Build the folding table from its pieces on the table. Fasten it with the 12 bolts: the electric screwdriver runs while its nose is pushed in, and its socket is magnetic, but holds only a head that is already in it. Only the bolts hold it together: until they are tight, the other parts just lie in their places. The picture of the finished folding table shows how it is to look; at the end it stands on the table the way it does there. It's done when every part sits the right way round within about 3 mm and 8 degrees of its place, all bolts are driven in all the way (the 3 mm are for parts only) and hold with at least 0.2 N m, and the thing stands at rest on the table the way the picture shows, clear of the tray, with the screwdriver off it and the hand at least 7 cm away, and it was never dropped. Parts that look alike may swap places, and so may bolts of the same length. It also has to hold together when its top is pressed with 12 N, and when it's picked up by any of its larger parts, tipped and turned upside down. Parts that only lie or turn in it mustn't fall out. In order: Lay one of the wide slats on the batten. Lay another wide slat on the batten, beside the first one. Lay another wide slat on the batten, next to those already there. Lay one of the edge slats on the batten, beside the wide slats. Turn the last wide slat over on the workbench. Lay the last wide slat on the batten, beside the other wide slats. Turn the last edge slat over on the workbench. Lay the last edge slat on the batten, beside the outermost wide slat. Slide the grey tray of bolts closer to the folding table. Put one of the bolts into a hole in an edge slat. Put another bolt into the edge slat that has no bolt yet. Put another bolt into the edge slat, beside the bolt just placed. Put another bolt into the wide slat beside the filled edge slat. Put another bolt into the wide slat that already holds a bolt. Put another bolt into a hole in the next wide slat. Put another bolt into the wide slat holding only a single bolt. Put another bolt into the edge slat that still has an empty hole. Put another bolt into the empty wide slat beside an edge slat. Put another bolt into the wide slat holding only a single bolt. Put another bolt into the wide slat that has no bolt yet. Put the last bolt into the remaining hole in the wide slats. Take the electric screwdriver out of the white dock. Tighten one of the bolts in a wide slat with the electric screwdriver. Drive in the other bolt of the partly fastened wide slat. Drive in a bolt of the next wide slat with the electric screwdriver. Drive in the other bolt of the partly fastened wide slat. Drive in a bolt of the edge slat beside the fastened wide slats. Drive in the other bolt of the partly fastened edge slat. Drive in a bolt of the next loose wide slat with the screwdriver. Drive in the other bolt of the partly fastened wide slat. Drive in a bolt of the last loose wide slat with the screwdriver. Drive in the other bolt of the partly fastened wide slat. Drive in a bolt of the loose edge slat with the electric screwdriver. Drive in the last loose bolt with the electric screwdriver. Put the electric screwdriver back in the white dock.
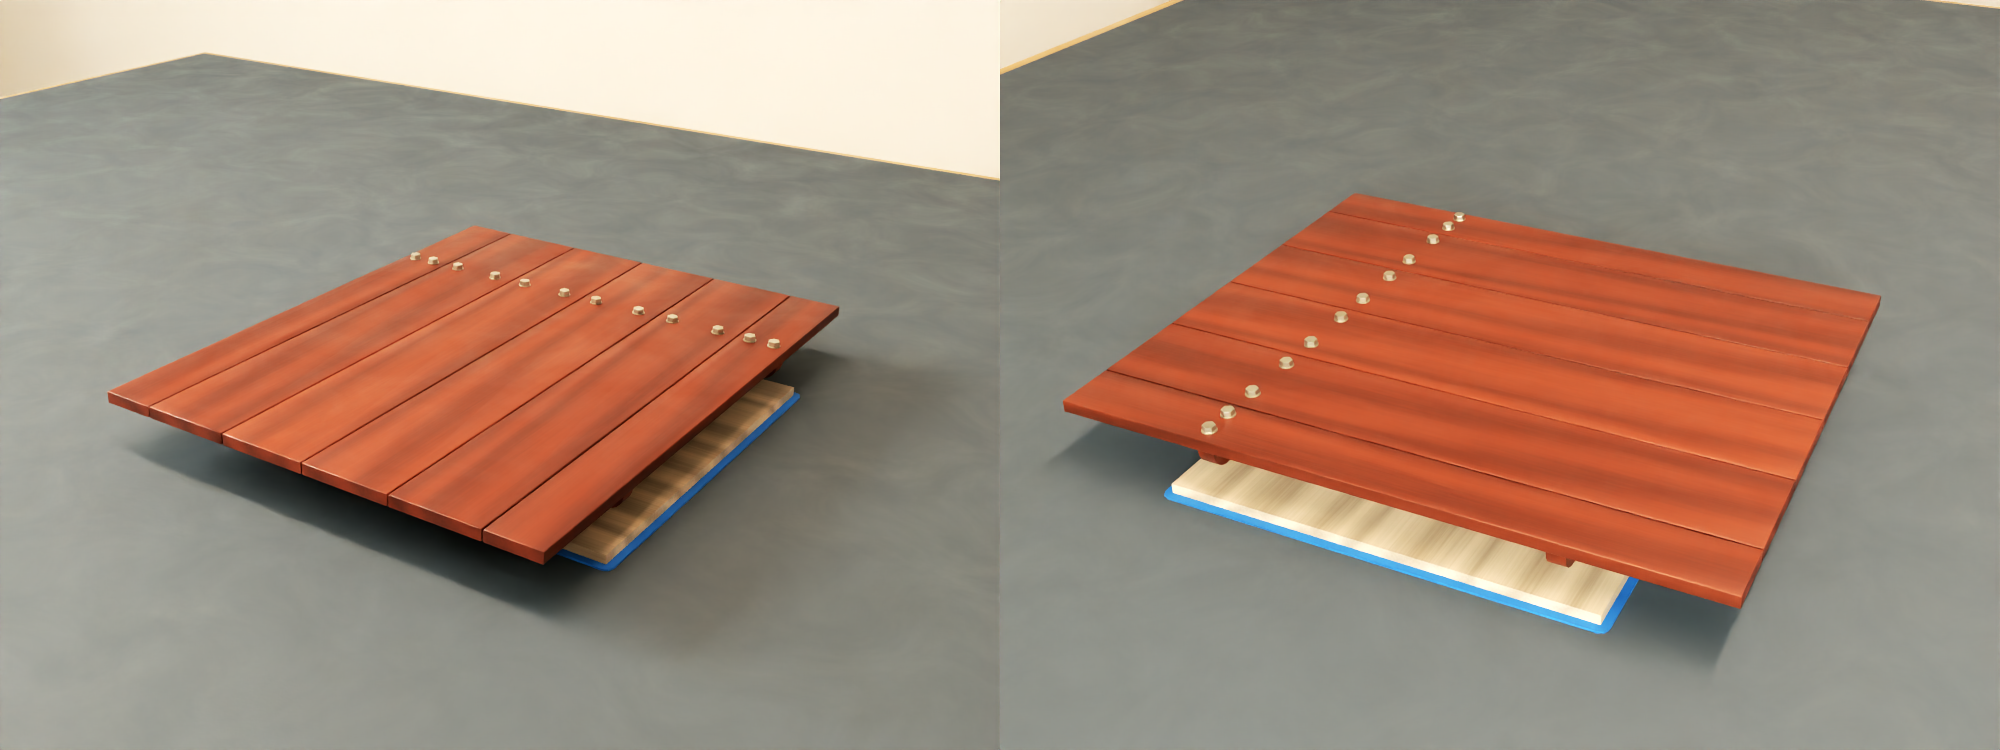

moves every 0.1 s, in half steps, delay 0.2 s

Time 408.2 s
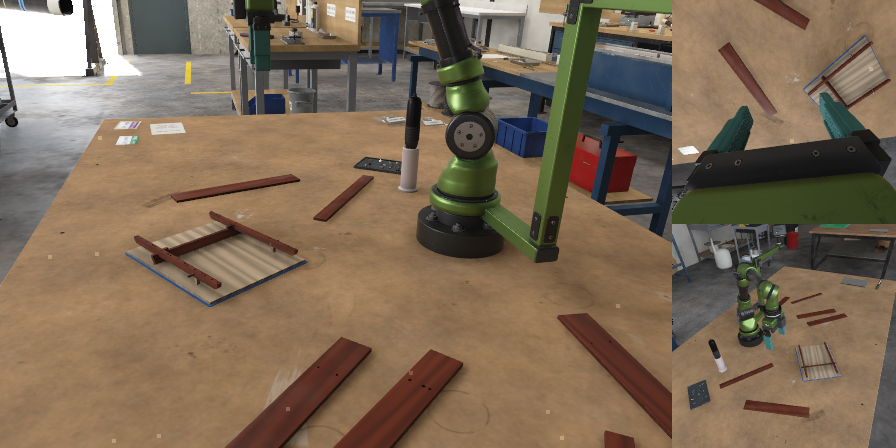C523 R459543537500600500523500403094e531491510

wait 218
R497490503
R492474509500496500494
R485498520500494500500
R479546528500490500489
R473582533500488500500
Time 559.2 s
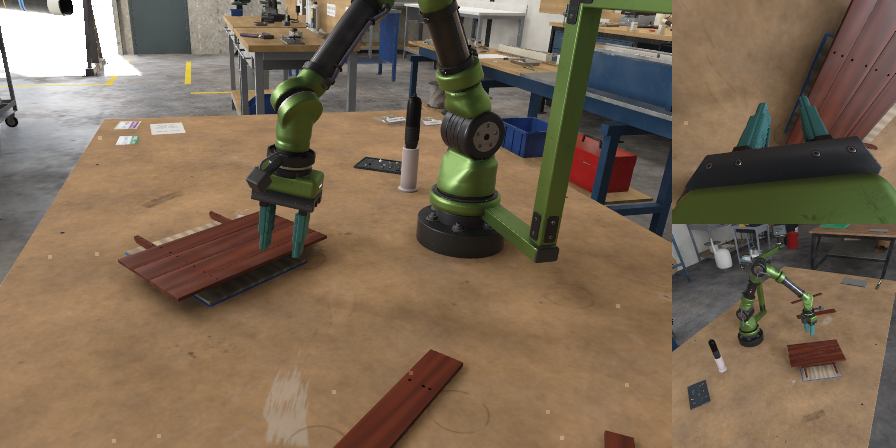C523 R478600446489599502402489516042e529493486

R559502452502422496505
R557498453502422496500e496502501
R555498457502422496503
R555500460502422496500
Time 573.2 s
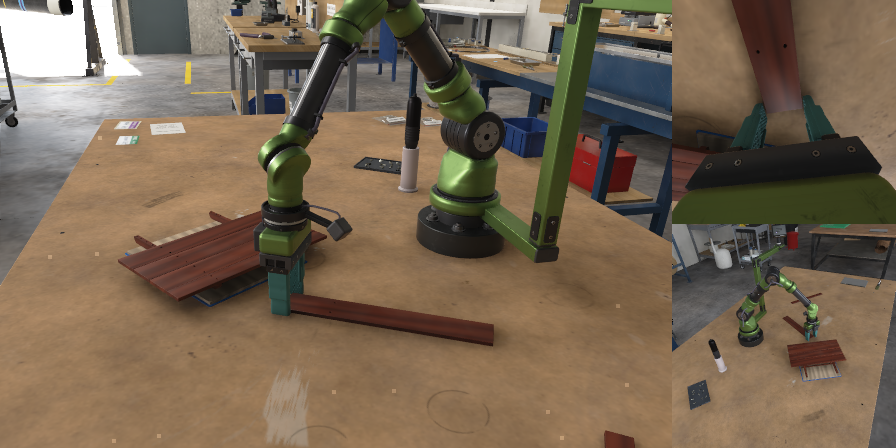C523 R479618438501600500475500403059e514504479

R500502500
hold
hold
hold
R500502500500500500500
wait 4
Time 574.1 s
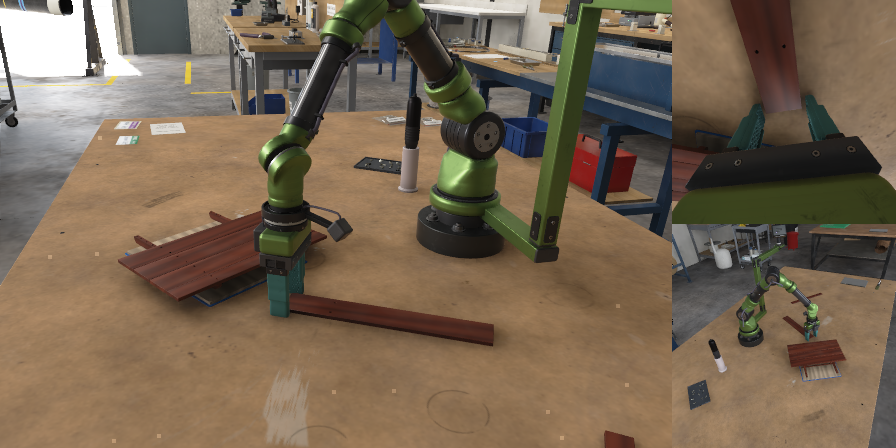C523 R479618438500600500475500403058e514504479

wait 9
R500498500
R503480500500492500500
R509458498500482500500
R519460495500458500500
R529474492500434500500e511488520
R536488491500422500500
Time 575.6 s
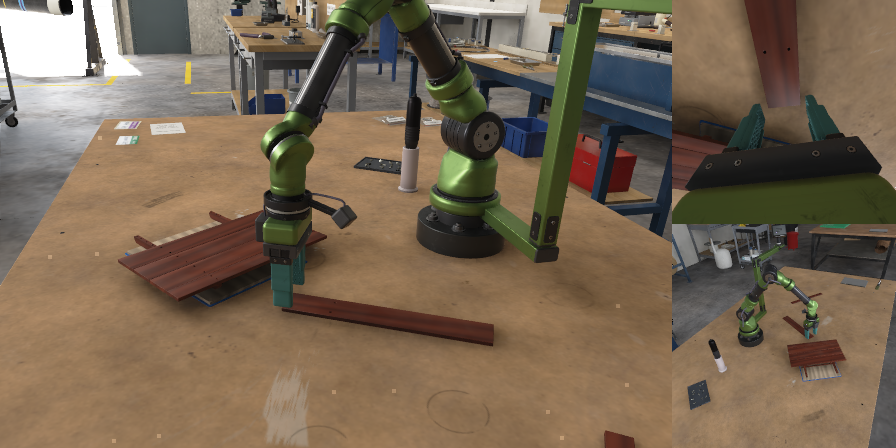C523 R481612438500600500485500401058e516502481

R535494489500420500504
R535496489502422499500
R534496491502422499500
R534498491500420500500
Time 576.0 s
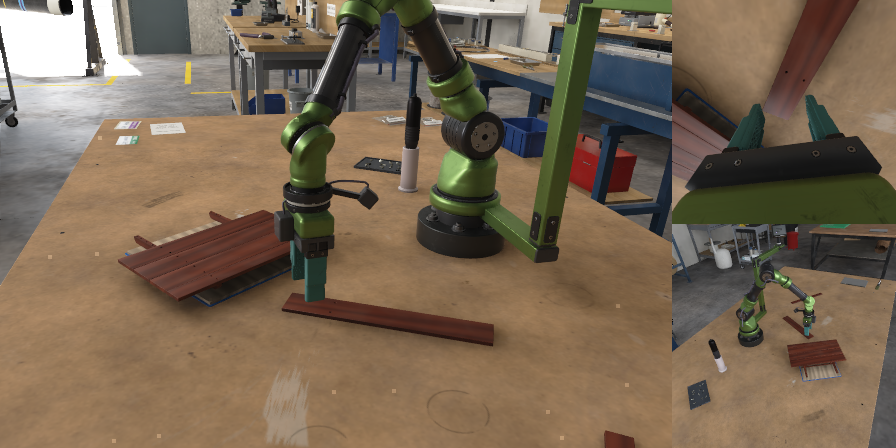C523 R488610436500600500541500409058e518499484

R535498489500420500505
R534498491500422500500
R532496489500422500500e493502511
R532498492500420500500
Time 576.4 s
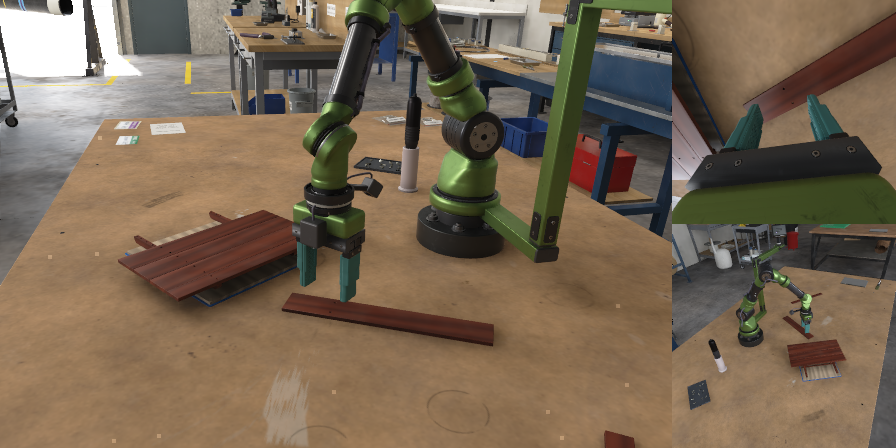C523 R496609433500600500586500448063e519499485

R532500495500420500500
R533500493500422500503
R532498492502422499500
R531498493502420499496
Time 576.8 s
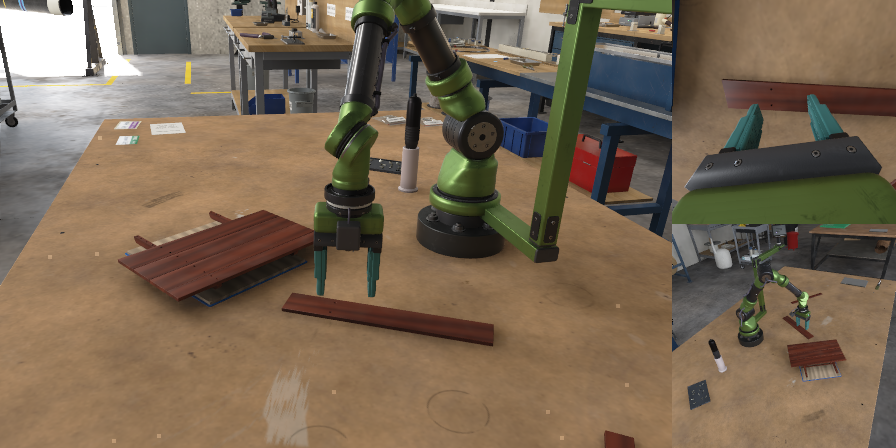C523 R503609432500600500600500506066e518499487

R529500494499420498500
R531500493499422498500
R532500492500422500507
R531502493500424500500
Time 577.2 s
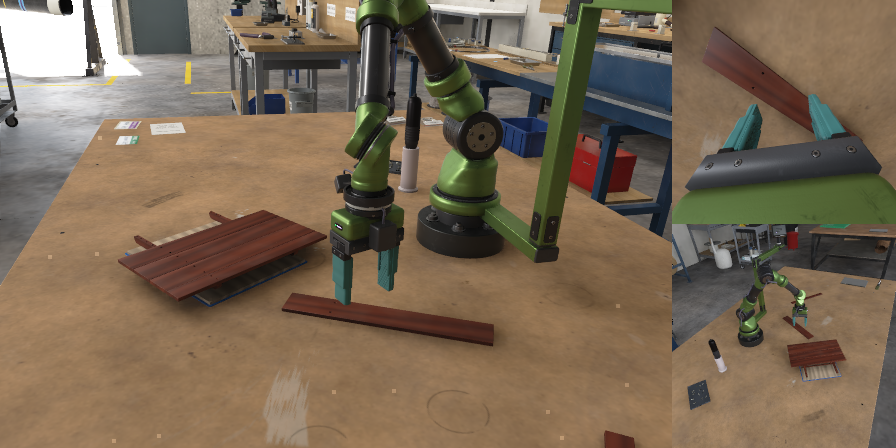C523 R509609430500600500579500561066e517499488

R526502494500430500500
R519504495500446500500
R512506495500464500500
R506506498500484500500
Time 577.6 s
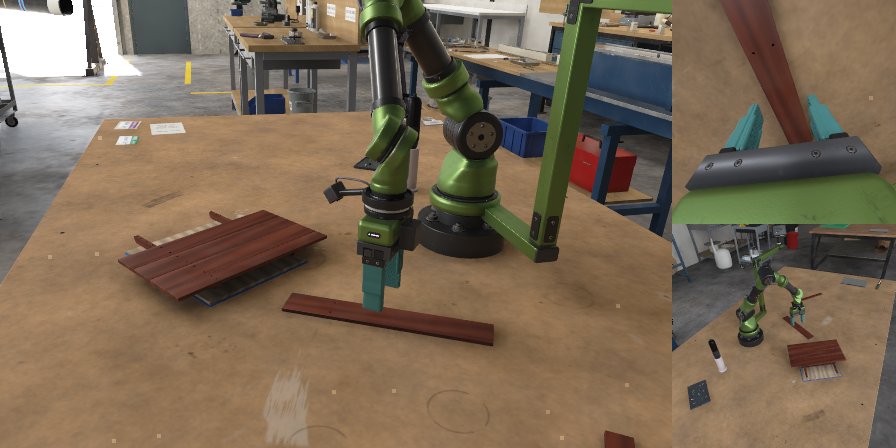C523 R515609429500600500537500593063e515501488

R502502499500496500500e493506501
hold
R500500500
hold
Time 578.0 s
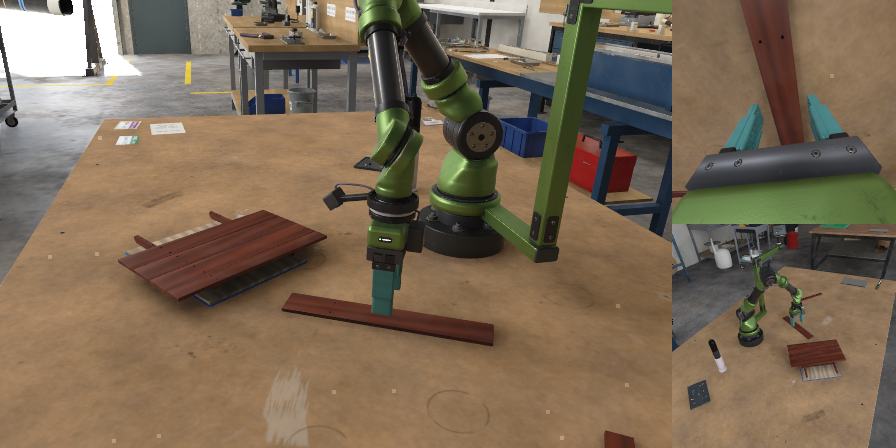C523 R516610428500600500525500597063e513502487

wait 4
R500504500500500500493
R500516500
R500526500
R502526499
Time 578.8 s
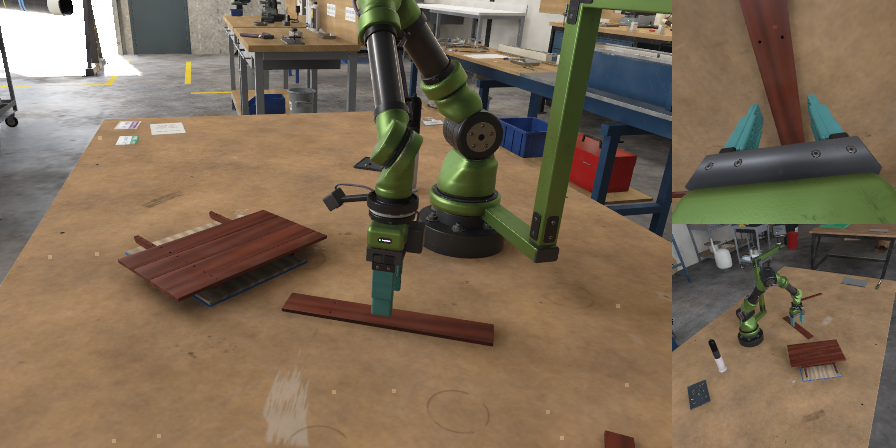C523 R516610428500600500526500597063e513502487

R500522500
R500518500
R500516500
R499512498
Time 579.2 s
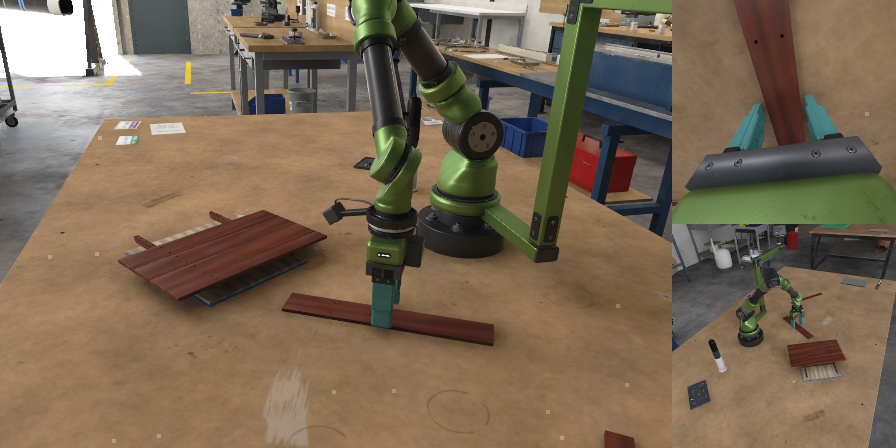C523 R516616428500600500526500597056e511504485

R499508498
hold
R502504499
hold
hold
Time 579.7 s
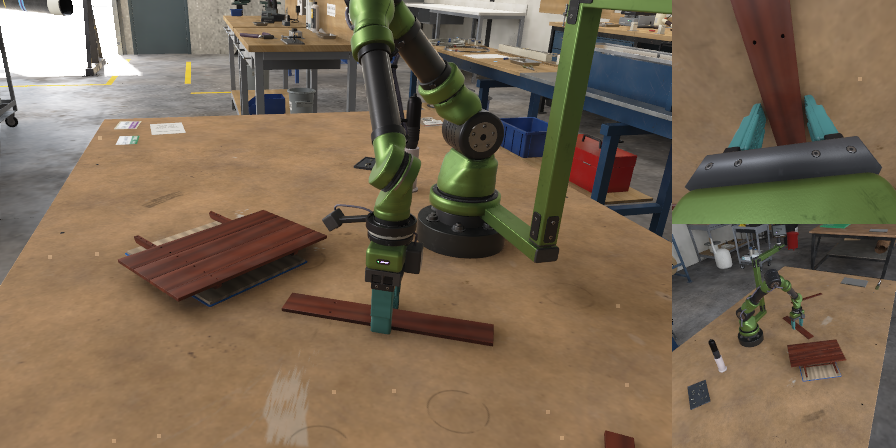C523 R516618428500600500526500597056e510506483

hold
R502502499500500500503
R502498499500500500503
R500494500500500500482
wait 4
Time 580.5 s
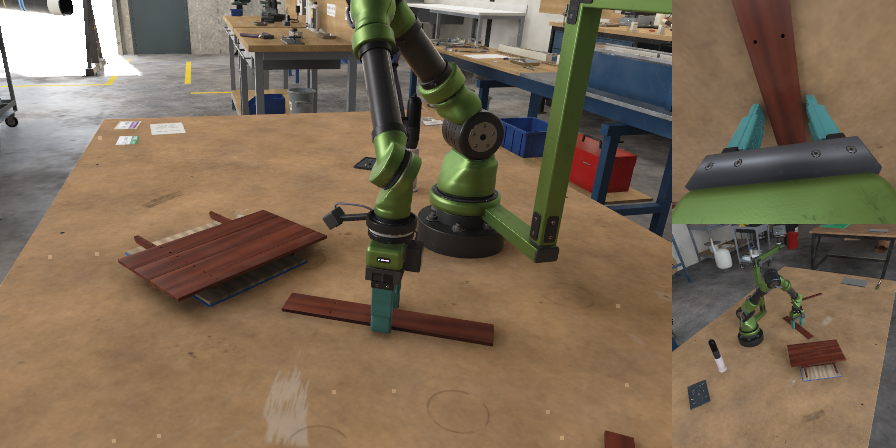C523 R516617428500600500526500597058e510505484

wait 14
R500494500
R499474498500502500500
R496452501500508500500
R484442506500526500500
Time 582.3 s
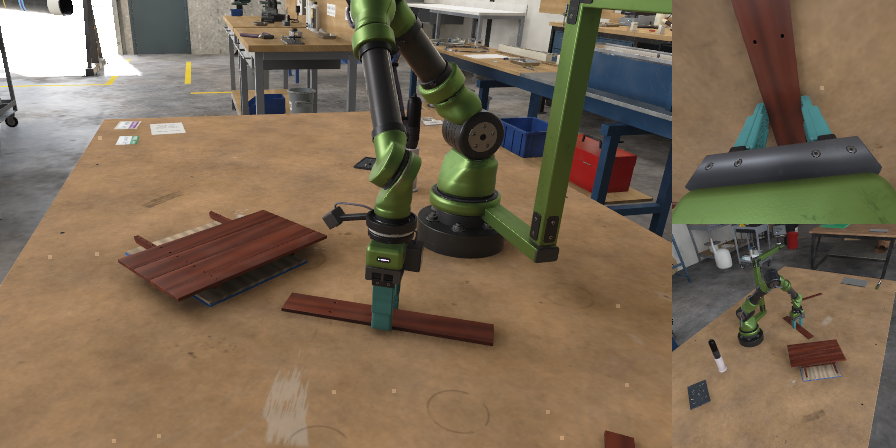C523 R516617428500600500526500597047e510505484

R473446512500546500500
R470464514500558500500
R470484514500562500500
R470492517500562500500
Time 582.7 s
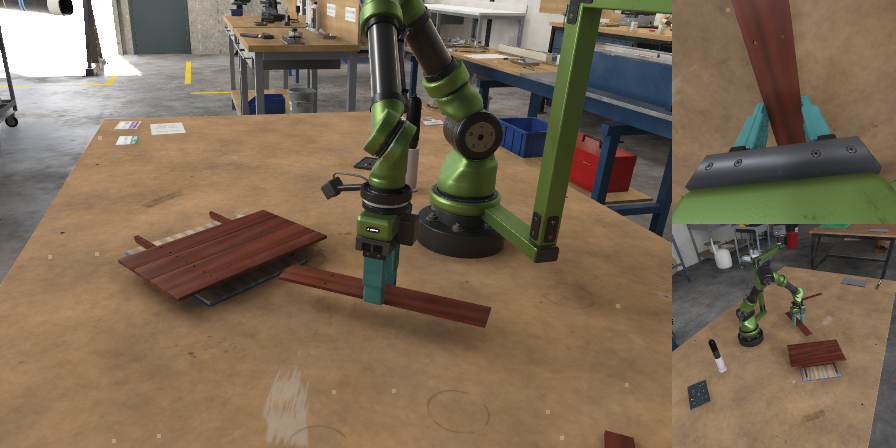C523 R513606429500600500544500590047e516499490

R470492520500562500500
R470492520500562500500
R470490517498560501500e510494510
R470490517500560503500
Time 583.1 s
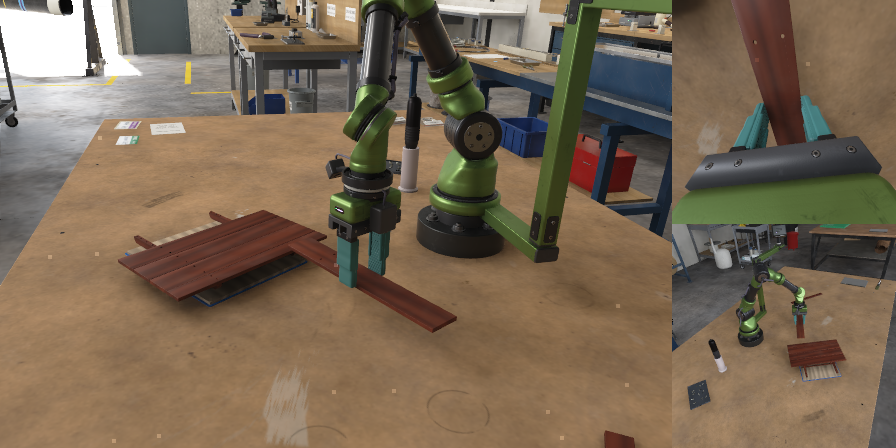C523 R507603433500600500576501565047e520496492

R470492517501562502500
R470492517500562500500
R470492517500562500500
R467494517501562502500
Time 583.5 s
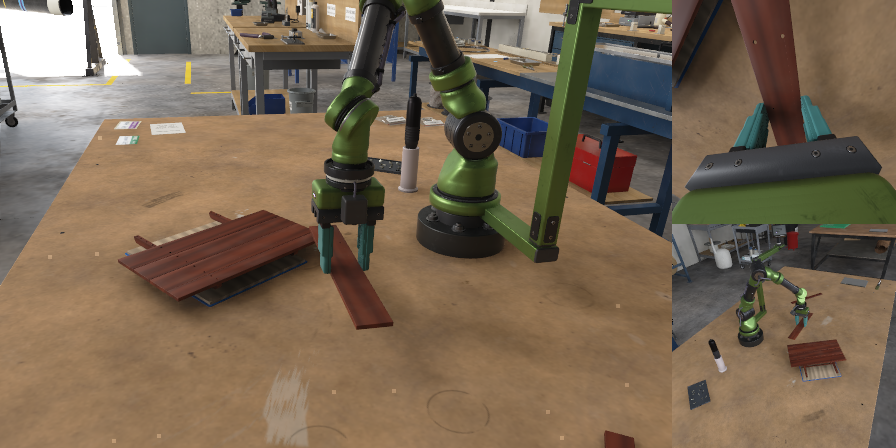C523 R501601436498600500597502524047e523495494

R467494517501562502500
R467496519500562500500
R467496522498560501500
R468498521501560502500
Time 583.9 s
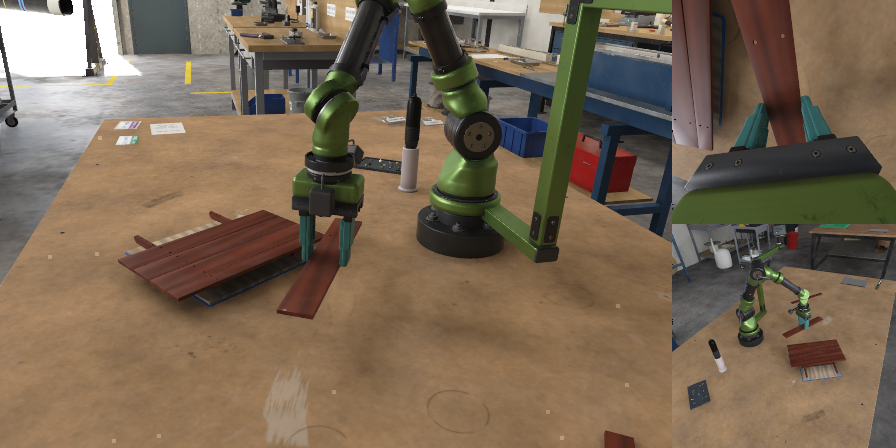C523 R493599440498600501596502471047e524494493

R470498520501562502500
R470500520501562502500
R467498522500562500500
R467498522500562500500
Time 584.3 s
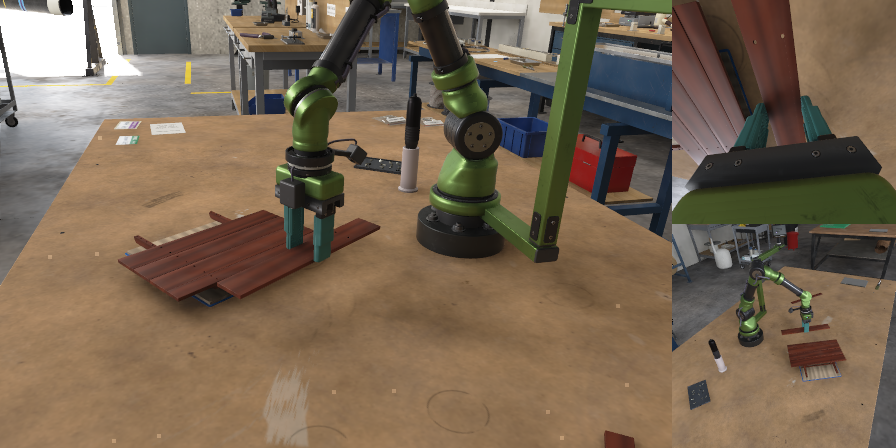C523 R486599445498600502572503431047e524494493

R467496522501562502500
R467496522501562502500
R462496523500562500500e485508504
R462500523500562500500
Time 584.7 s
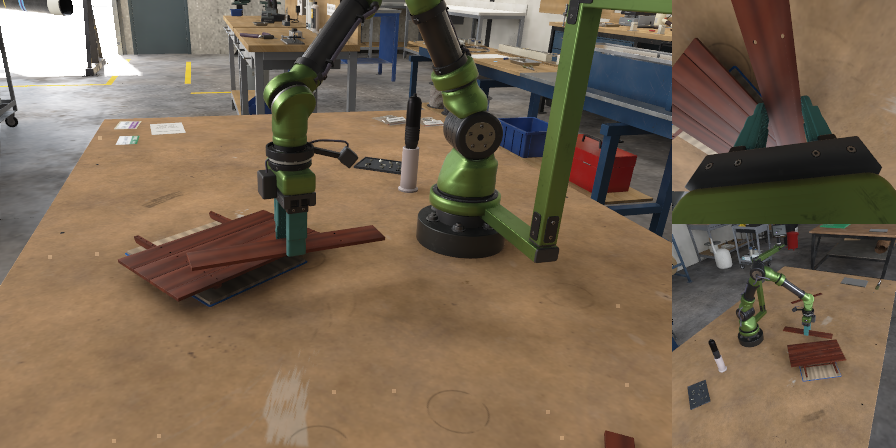C523 R479598450499600503532504405047e523495493

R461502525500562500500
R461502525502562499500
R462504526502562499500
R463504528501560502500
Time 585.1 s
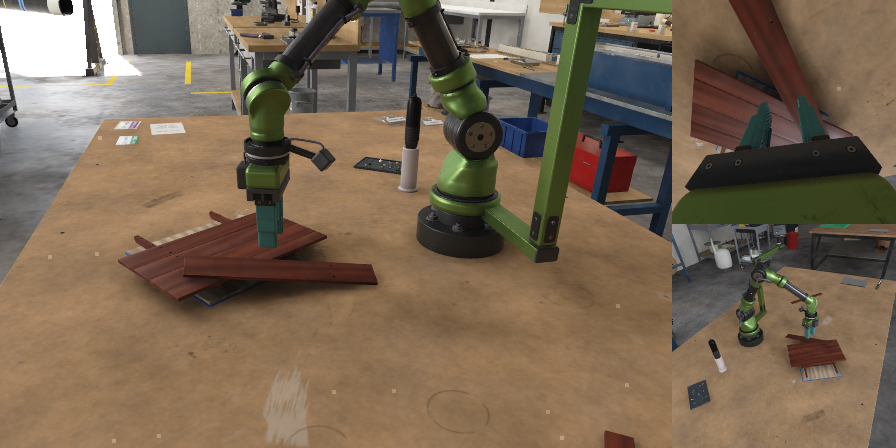C523 R471598455501600504486504401038e520496493

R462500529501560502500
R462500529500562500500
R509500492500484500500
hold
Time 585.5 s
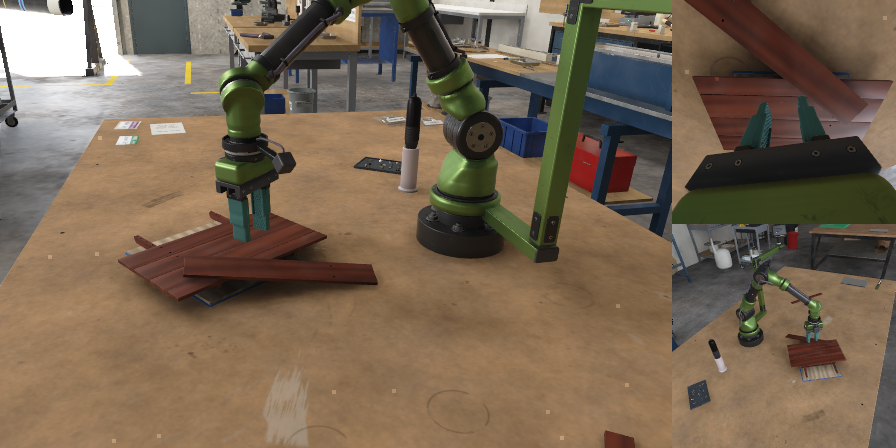C523 R462599461503600504443505418038e517499492

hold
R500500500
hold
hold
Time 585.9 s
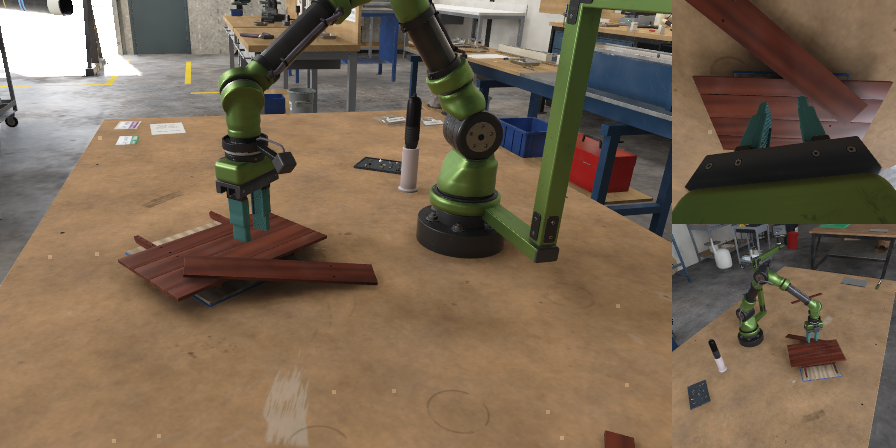C523 R463599460502600504448505414038e517498492

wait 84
R502500499500498500505
R511500494504484502500
R524500485508468504513
R539504475512450505500
R549506468516436507521
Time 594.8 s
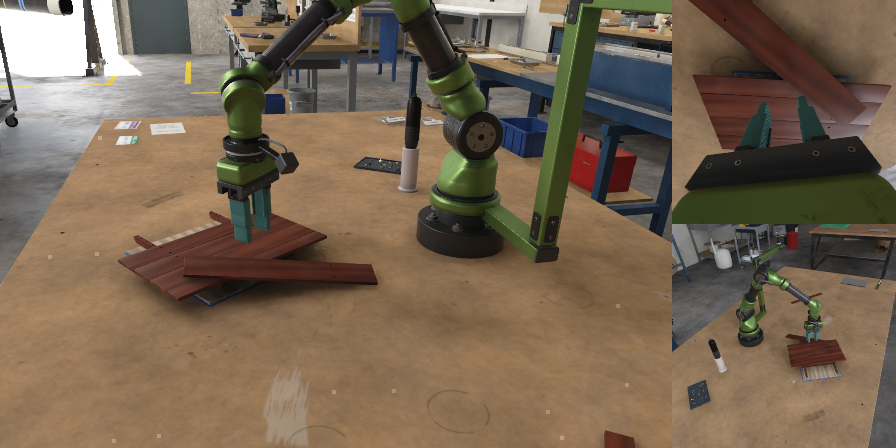C523 R464599459502600505453505412038e518498492

R549510468517432512500
R546510470515436511503
R536514478510452510500
R523518487506468508500
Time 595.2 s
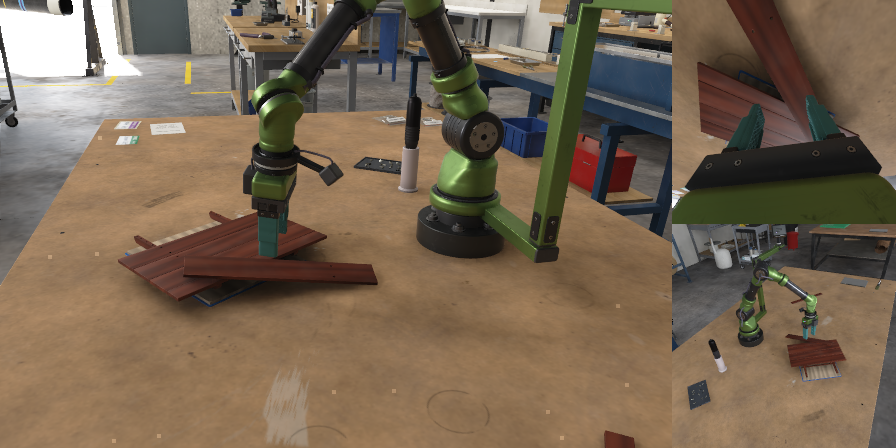C523 R474600453491598515494514401059e523496488

R511514494503484503500
R503504497
hold
hold
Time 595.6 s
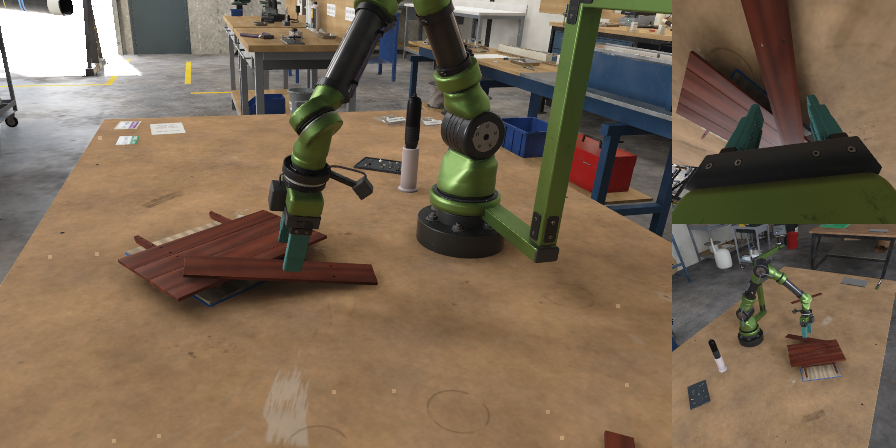C523 R479603450481597517519520404062e526495485

hold
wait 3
R500504500500500500503
R498512501
R498520504501500502495
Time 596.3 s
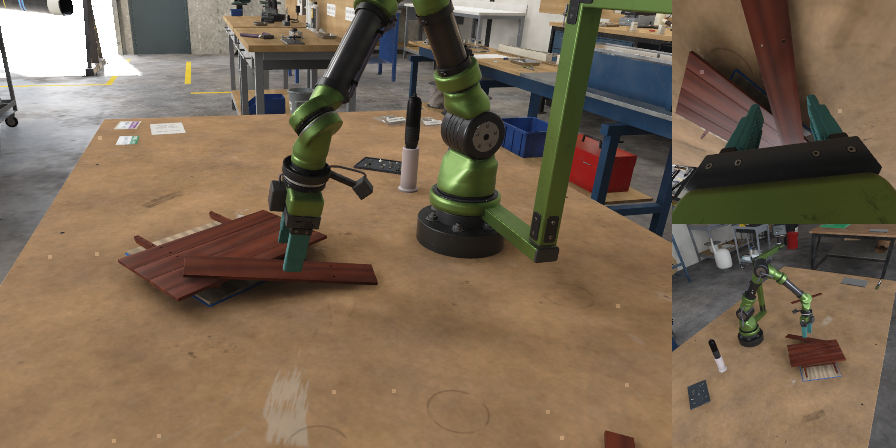C523 R479603450482597517519520404062e526495485

R497522505
R498520504500500500491
R500516503
R497512503500500500492
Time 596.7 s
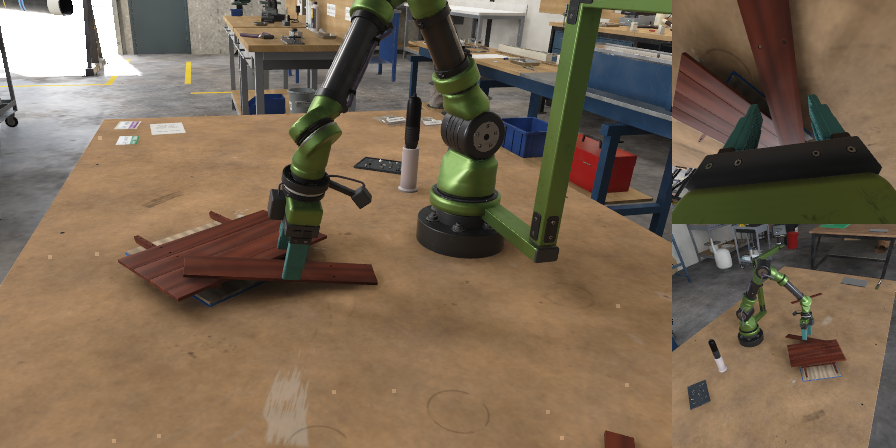C523 R479607451481597517519521404065e524496484

R494510502
R496510501
R498508501
hold
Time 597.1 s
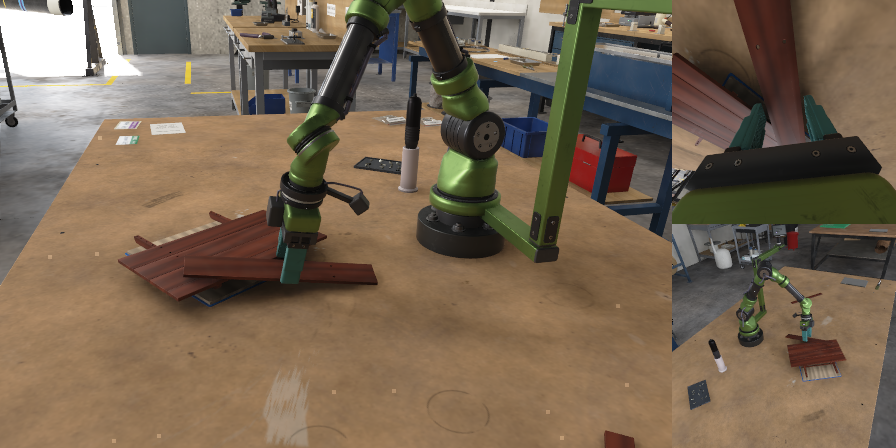C523 R478610451481597517519521404055e522497483

hold
R500500500500500500483
hold
hold
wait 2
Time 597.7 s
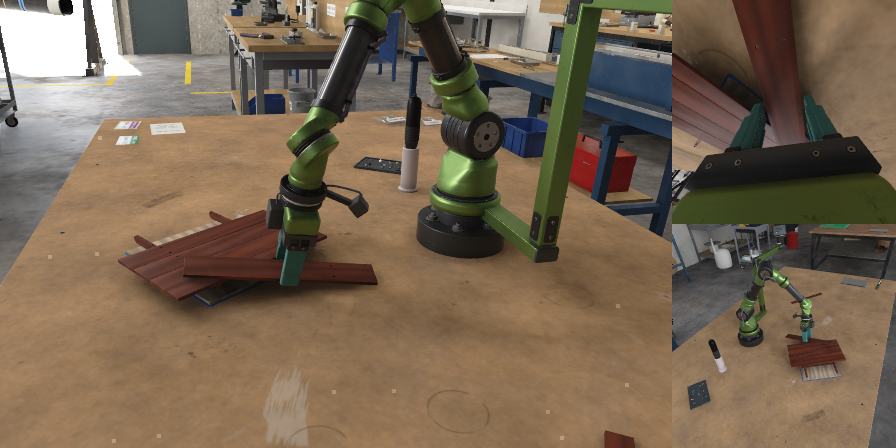C523 R478611451481597517519521404055e522498483

hold
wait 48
R501486502500502500500
R501462502500504500500
R492448506499516498500
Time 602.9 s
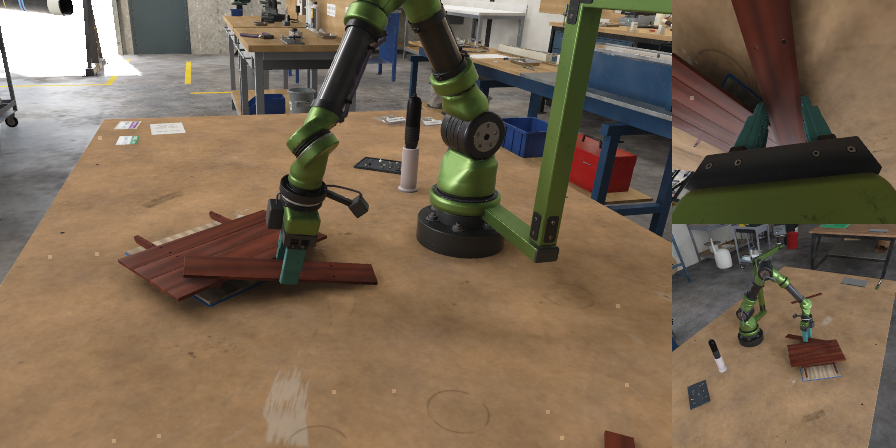C523 R478611451481597517519521404047e522498483

R477446513497536497500
R467460519497550497500e490502513
R461480522497558497500
R458494521497560497500
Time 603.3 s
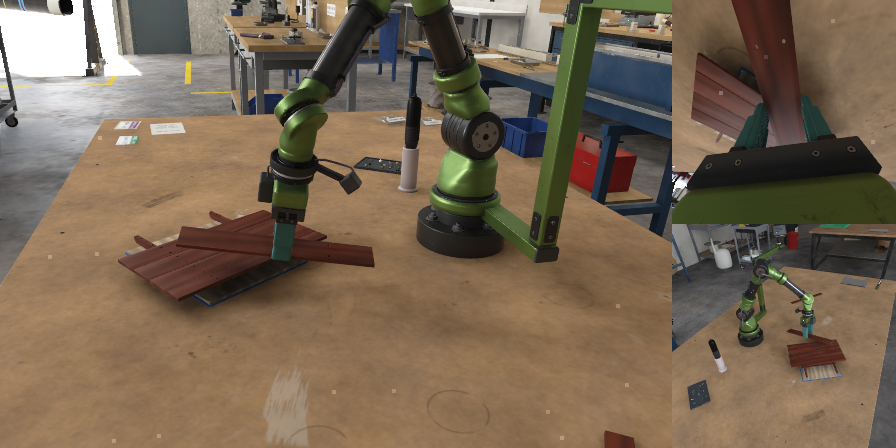C523 R475600453486597519501519402047e525495486

R458498521497560497500
R459500523496560498500
R461500525496560498500
R460500527494560499500
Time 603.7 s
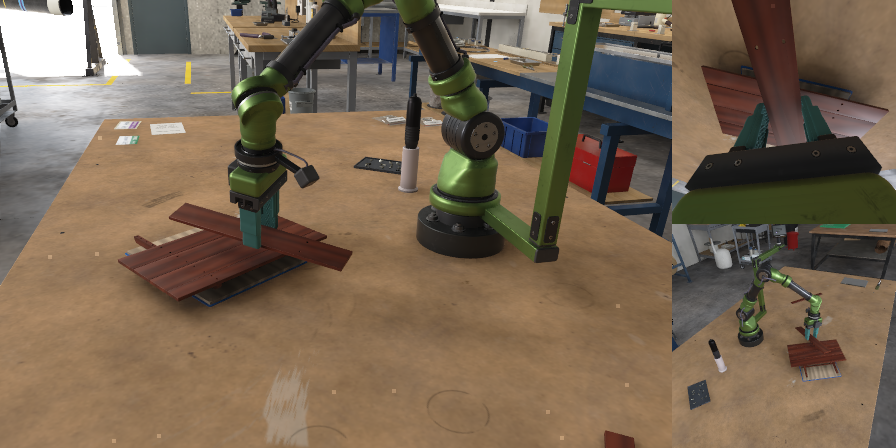C523 R466598458498598520458518411047e519498486

R459502529496560501500
R459502529496560501500
R460498527496560501500
R460496530496560501500
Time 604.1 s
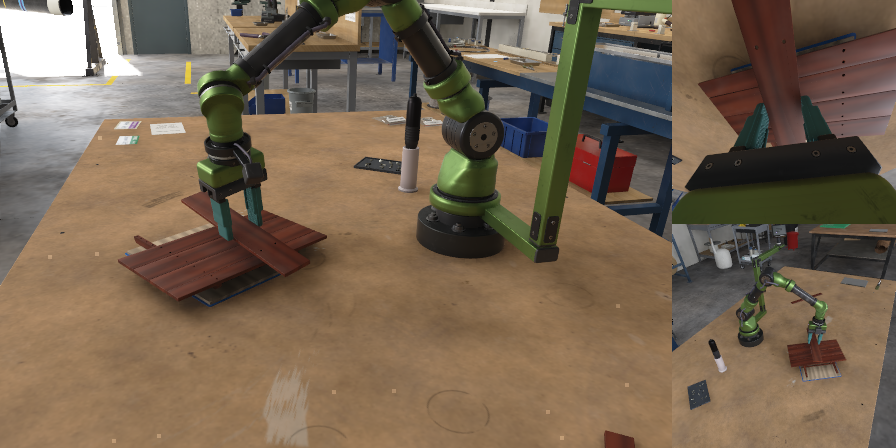C523 R458598463506598517426515434047e513502487

R463500530496560501500
R463504533494560502500
R460504536495560504500e477518519
R457504536497560503500
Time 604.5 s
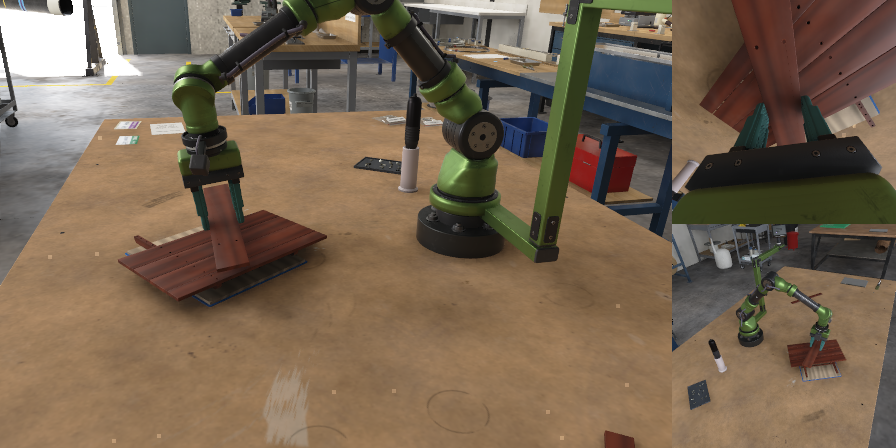C523 R449598470512599508403513479047e508506489

R455504537498560504500
R455504537497560505500
R458504537497560505500
R458510537498558504500
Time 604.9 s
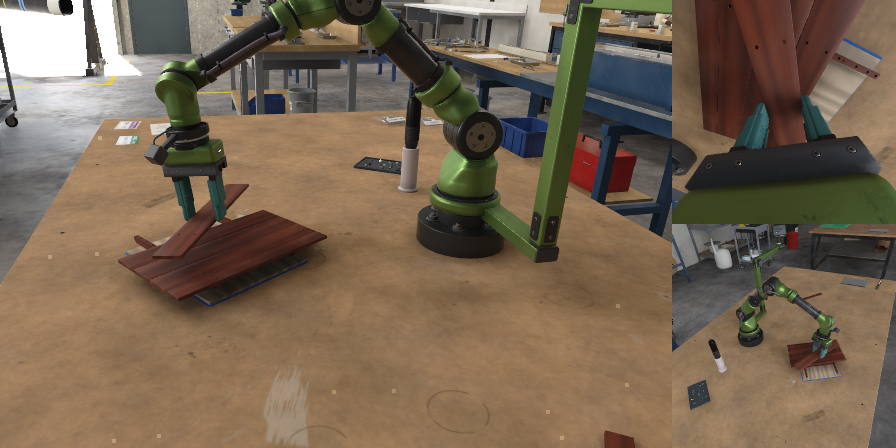C523 R439599478511599500403511524047e503510492

R460520536498556504500
R466528528498542504500
R480534516500522503500
R491530505501508502500
